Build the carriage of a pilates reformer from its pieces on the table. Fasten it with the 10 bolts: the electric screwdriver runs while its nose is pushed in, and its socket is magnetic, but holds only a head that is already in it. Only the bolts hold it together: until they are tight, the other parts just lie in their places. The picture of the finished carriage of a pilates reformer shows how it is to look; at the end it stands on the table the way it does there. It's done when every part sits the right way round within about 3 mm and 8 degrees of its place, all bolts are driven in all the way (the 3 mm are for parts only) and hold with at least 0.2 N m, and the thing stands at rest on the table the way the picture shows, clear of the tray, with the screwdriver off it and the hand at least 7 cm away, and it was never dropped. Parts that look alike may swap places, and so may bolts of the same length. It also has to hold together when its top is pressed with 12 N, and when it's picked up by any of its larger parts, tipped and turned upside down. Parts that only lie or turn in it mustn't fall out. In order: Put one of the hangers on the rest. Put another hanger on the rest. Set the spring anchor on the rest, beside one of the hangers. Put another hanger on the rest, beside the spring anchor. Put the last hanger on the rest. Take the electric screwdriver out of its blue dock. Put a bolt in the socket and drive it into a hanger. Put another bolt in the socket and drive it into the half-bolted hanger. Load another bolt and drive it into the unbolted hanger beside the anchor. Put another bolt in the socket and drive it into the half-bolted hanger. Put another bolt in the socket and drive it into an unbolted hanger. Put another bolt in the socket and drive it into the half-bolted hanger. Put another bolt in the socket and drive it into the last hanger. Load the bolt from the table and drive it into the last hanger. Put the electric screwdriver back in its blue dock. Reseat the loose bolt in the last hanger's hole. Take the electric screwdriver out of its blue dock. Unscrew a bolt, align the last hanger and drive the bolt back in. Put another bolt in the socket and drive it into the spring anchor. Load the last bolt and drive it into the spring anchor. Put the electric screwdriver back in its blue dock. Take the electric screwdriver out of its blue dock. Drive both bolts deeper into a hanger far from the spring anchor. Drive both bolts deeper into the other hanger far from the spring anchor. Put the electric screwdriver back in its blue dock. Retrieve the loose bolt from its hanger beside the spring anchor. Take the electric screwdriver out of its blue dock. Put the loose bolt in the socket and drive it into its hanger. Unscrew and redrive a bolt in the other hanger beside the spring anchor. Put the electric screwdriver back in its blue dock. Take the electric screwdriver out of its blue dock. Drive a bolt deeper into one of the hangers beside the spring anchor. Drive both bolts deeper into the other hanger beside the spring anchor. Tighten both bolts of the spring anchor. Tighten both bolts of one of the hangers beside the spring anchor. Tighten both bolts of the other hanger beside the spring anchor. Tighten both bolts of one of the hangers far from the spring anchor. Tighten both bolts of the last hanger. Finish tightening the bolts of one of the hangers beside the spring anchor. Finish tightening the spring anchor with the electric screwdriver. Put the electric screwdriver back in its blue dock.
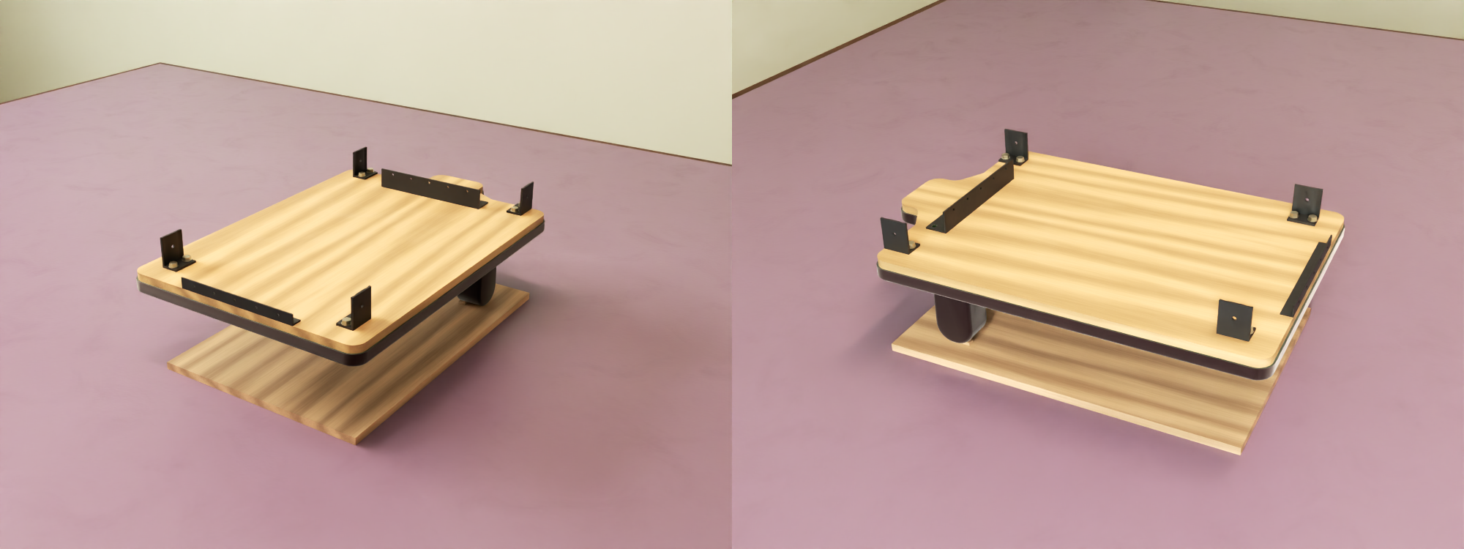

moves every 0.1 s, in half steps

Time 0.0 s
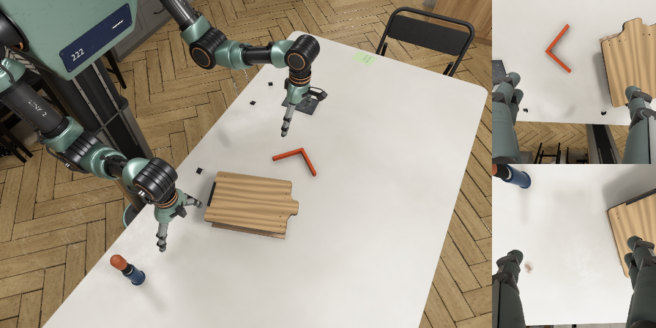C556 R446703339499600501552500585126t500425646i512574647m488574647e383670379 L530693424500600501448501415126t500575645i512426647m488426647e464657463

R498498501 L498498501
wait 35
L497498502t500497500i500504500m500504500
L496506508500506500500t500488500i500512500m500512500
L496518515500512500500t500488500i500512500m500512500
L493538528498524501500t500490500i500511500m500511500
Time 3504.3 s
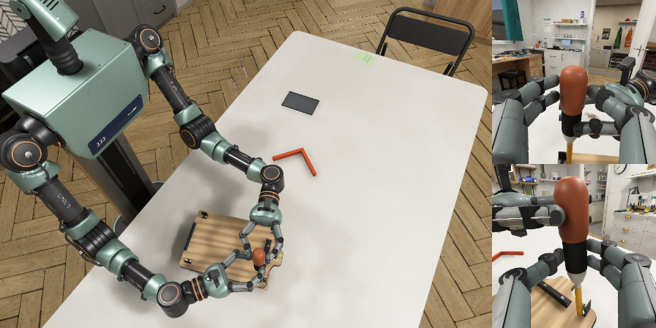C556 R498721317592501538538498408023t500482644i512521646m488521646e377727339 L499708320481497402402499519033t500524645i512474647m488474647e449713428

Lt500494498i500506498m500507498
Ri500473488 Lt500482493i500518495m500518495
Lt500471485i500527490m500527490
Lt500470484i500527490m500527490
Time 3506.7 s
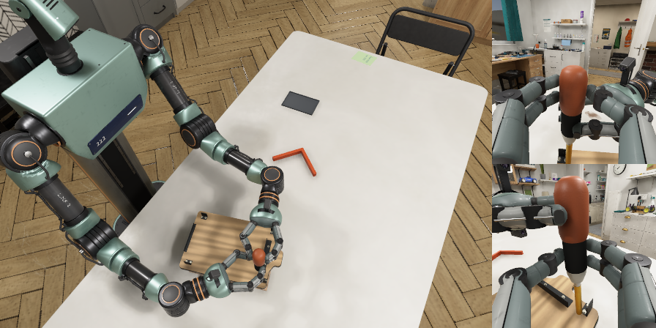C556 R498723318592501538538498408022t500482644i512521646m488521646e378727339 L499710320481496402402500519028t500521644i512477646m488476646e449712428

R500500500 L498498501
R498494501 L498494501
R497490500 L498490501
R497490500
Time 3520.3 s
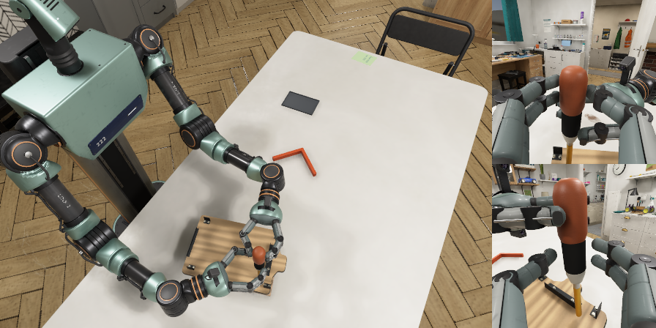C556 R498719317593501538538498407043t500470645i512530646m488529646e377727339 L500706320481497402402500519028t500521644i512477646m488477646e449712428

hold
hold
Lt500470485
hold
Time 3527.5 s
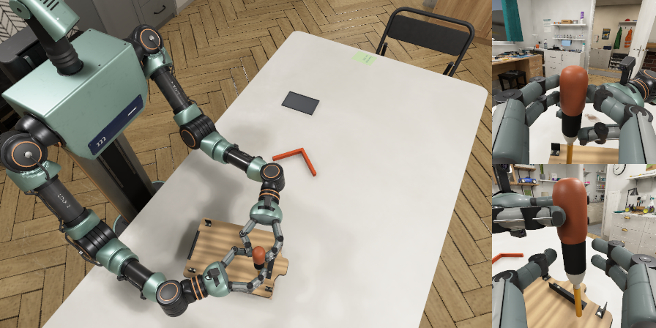C556 R498719317593501538538498407043t500470645i512530646m488529646e377727339 L500706320481497402402500519028t500522644i512477646m488477646e449712428

hold
hold
hold
hold
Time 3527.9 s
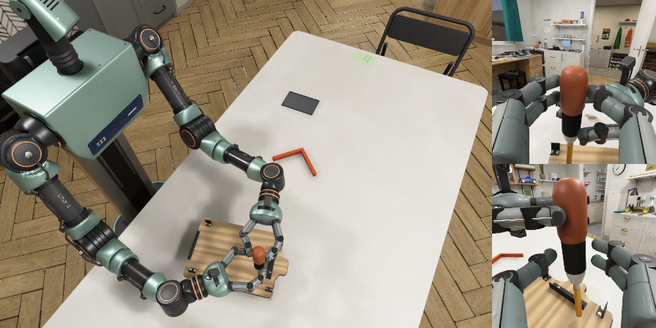C556 R498719317593501538538498407043t500470645i512530646m488529646e377727339 L500706320481497402402500519028t500522644i512477646m488477646e449712428

hold
hold
hold
hold
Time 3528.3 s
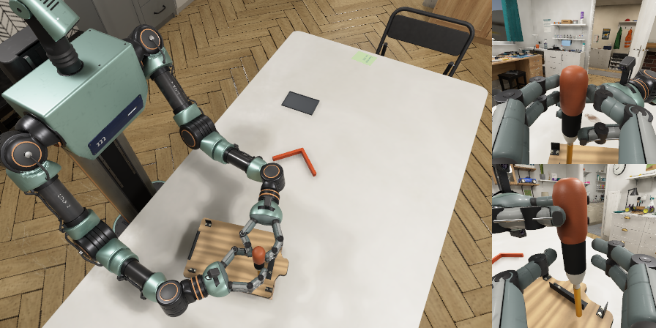C556 R498719317593501538538498407043t500470645i512530646m488529646e377727339 L500706320481497402402500519028t500522644i512477646m488477646e449712428

Lt500469484
hold
hold
hold
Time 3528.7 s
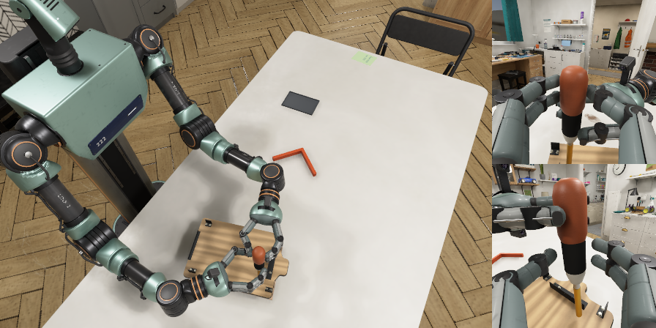C556 R498719317593501538538498407043t500470645i512530646m488529646e377727339 L500706320481497402402500519028t500522644i512477646m488477646e449712428

hold
hold
hold
hold
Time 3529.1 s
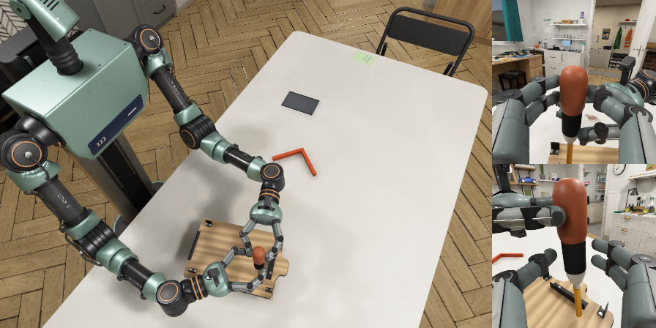C556 R498719317593501538538498407043t500470645i512530646m488529646e377727339 L500706320481497402402500519028t500522644i512477646m488477646e449712428

Li500526490
hold
hold
hold
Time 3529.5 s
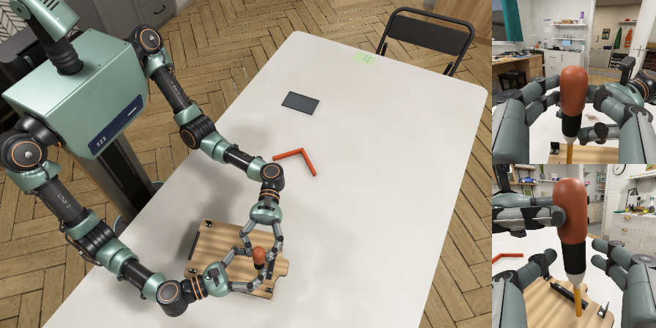C556 R498719317593501538538498407043t500470645i512530646m488529646e377727339 L500706320481497402402500519028t500522644i512477646m488477646e449712428

hold
hold
hold
hold
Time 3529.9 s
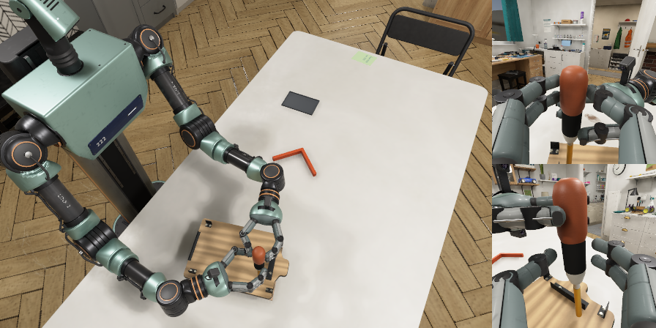C556 R498719317593501538538498407043t500470645i512530646m488529646e377727339 L500706320481497402402500519028t500522644i512477646m488477646e449712428

hold
hold
hold
hold
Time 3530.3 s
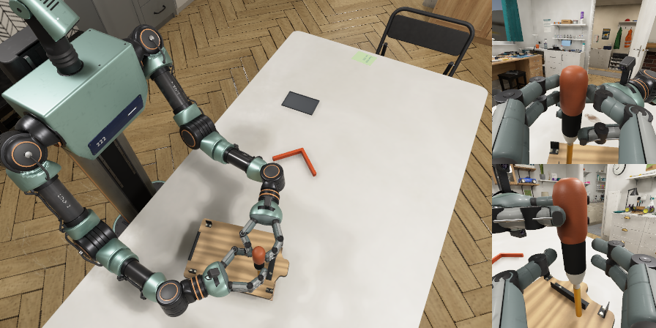C556 R498719317593501538538498407043t500470645i512530646m488529646e377727339 L500706320481497402402500519028t500522644i512477646m488477646e449712428

hold
hold
hold
hold
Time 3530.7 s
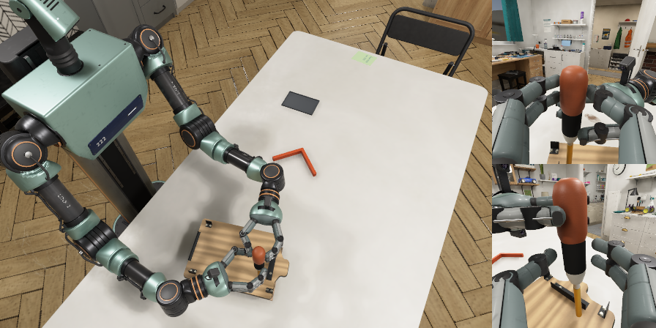C556 R498719317593501538538498407043t500470645i512530646m488529646e377727339 L500706320481497402402500519028t500522644i512477646m488477646e449712428

hold
hold
hold
hold
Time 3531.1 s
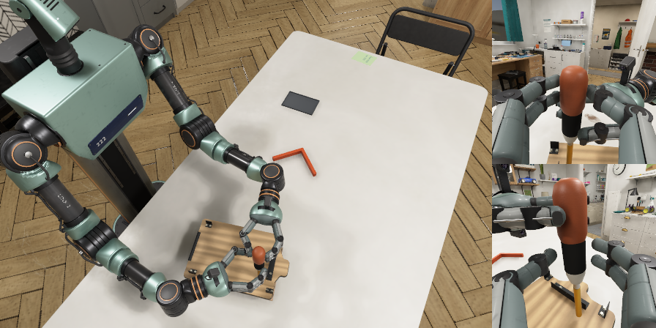C556 R498719317593501538538498407043t500470645i512530646m488529646e377727339 L500706320481497402402500519028t500522644i512477646m488477646e449712428

hold
hold
hold
hold
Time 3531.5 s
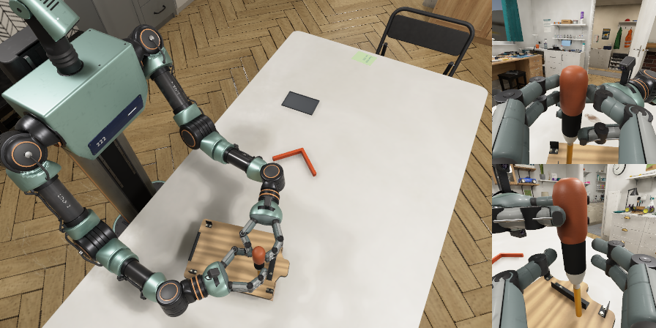C556 R498719317593501538538498407043t500470645i512530646m488529646e377727339 L500706320481497402402500519028t500522644i512477646m488477646e449712428

hold
hold
hold
hold
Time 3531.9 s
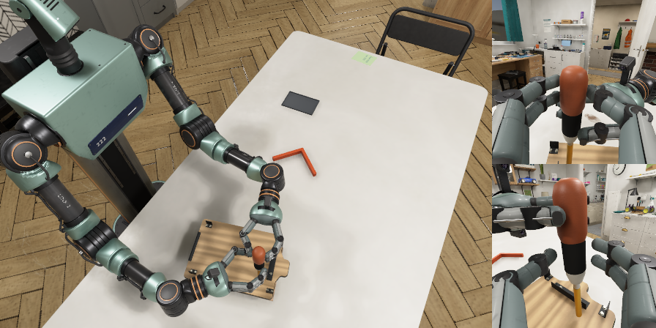C556 R498719317593501538538498407043t500470645i512530646m488529646e377727339 L500706320481497402402500519028t500522644i512477646m488477646e449712428

hold
hold
hold
hold
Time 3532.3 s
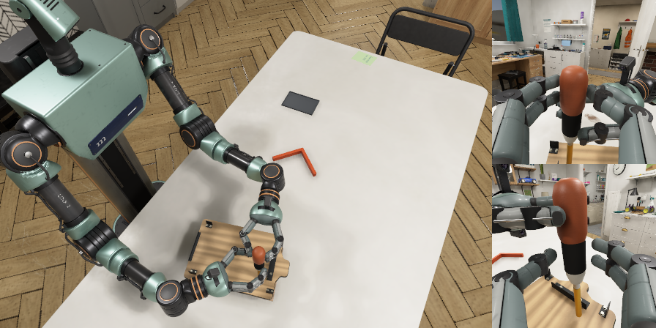C556 R498719317593501538538498407043t500470645i512530646m488529646e377727339 L500706320481497402402500519028t500522644i512477646m488477646e449712428

hold
hold
hold
hold
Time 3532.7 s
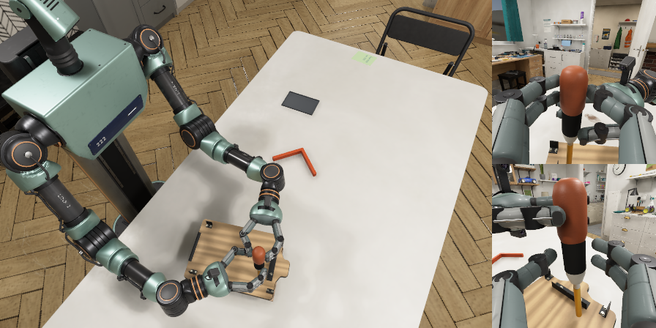C556 R498719317593501538538498407043t500470645i512530646m488529646e377727339 L500706320481497402402500519028t500522644i512477646m488477646e449712428

hold
hold
hold
hold
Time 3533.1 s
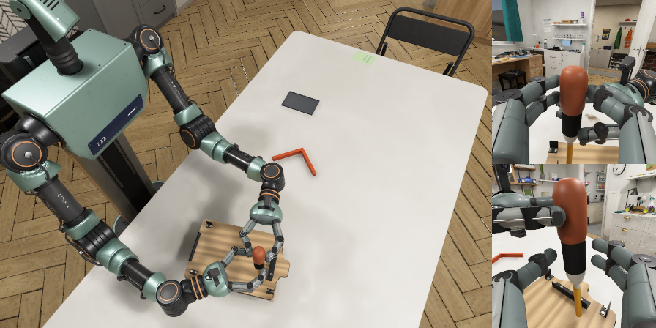C556 R498719317593501538538498407043t500470645i512530646m488529646e377727339 L500706320481497402402500519028t500522644i512477646m488477646e449712428

hold
hold
hold
hold
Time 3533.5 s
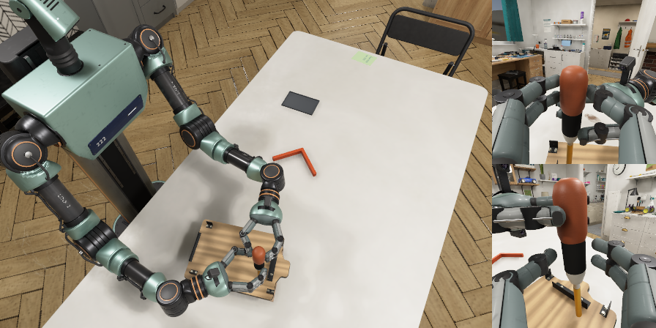C556 R498719317593501538538498407043t500470645i512530646m488529646e377727339 L500706320481497402402500519028t500522644i512477646m488477646e449712428

hold
hold
hold
hold
